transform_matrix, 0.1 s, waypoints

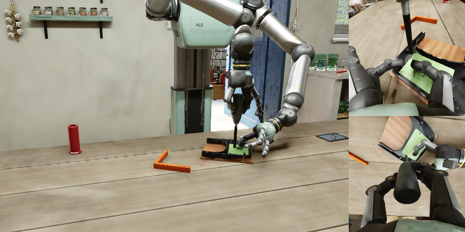R 544 -51 954, -1 0 -100, -15 99 1, 27, tips 0 -23 144, 23 18 146, 0 22 146, -23 78 145. L 541 -24 810, 16 -91 -37, -98 -9 -20, 14, tips 0 17 129, 23 -102 129, 0 -15 131, -23 -103 129. Base. Camera 1482 -562 1211, -93 27 -26, 28 96 0
right matrix: -0.988 -0.153 -0.011 0.544 -0.153 0.988 0.004 -0.051 0.011 0.005 -1.000 0.954; gripper: 0.027; thumb: 0.000 -0.023 0.144; index: 0.023 0.018 0.146; middle: 0.000 0.022 0.146; ring: -0.023 0.078 0.145
left matrix: -0.151 -0.975 0.162 0.541 -0.396 -0.091 -0.914 -0.024 0.906 -0.202 -0.372 0.810; gripper: 0.014; thumb: 0.000 0.017 0.129; index: 0.023 -0.102 0.129; middle: 0.000 -0.015 0.131; ring: -0.023 -0.103 0.129
base: 0.000 0.000 0.000

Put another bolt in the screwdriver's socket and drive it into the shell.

right matrix: -0.989 -0.148 -0.012 0.545 -0.149 0.989 0.003 -0.051 0.011 0.005 -1.000 0.957; gripper: 0.013; thumb: 0.000 0.005 0.131; index: 0.023 -0.004 0.136; middle: 0.000 -0.003 0.136
left matrix: -0.153 -0.975 0.162 0.540 -0.395 -0.090 -0.914 -0.025 0.906 -0.204 -0.371 0.814; index: 0.023 -0.102 0.130; ring: -0.023 -0.101 0.130
base: 0.000 0.000 0.001
